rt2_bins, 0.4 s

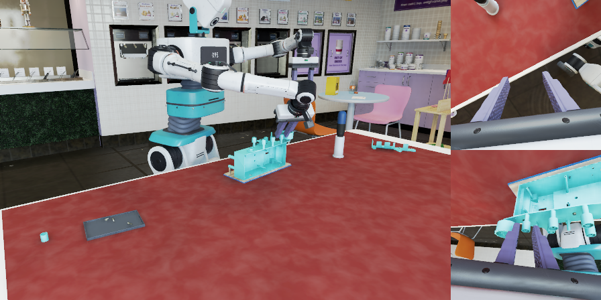R 501 -69 146, -49 50 -71, -72 -70 0, 25. L 450 280 259, 0 0 -100, -69 -72 0, 66. Base. Camera 960 -1222 462, -51 81 -30, 85 53 -1

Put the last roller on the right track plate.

0 144 109 159 127 130 128 205 128 128 128 128 128 128 124 128 128 128
